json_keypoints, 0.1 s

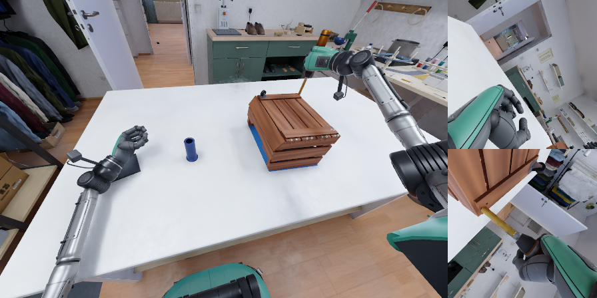R 747 -543 1050, 86 -49 -13, 47 87 -13, 0, tips 34 64 102, 20 39 66, 6 38 66, -9 34 62, -22 32 59. L 621 135 876, 25 -95 20, -97 -26 0, 1, tips 17 -35 107, 18 -59 108, 6 -44 74, -10 -40 66, -21 -39 60. Base. Head -14 37. Camera 161 -20 1243, 65 -19 -74, -23 -97 4
{"right": {"points": [643.3, -484.3, 1065.4, 742.2, -551.5, 1050.9, 751.6, -534.1, 1048.2], "thumb": [34.5, 64.5, 102.2], "index": [20.3, 38.9, 66.2], "middle": [5.5, 37.5, 66.3], "ring": [-9.3, 33.8, 61.8], "little": [-21.8, 32.1, 59.1]}, "left": {"points": [590.9, 248.5, 852.2, 611.2, 132.1, 875.7, 631.7, 137.6, 875.6], "thumb": [17.4, -35.2, 106.6], "index": [18.3, -59.2, 108.2], "middle": [6.4, -43.8, 74.3], "ring": [-9.8, -40.2, 66.0], "little": [-21.0, -38.9, 59.7]}, "base": [0.0, 0.0, 0.000], "head": [-0.240, 0.652]}

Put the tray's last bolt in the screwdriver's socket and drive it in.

{"right": {"points": [645.5, -484.4, 1057.5, 744.5, -551.5, 1044.3, 753.9, -534.1, 1041.5], "thumb": [34.1, 64.9, 102.2], "index": [20.9, 46.6, 56.6], "middle": [4.7, 46.6, 58.4], "ring": [-10.9, 43.7, 54.7], "little": [-21.8, 39.1, 49.1]}, "left": {"points": [591.8, 247.8, 851.9, 612.3, 131.5, 875.2, 632.3, 136.8, 875.2], "thumb": [17.3, -34.9, 106.5], "index": [18.3, -59.2, 108.1], "middle": [6.3, -43.9, 74.5], "ring": [-9.9, -40.3, 65.3], "little": [-20.8, -38.8, 59.7]}, "base": [0.0, 0.1, 0.000]}
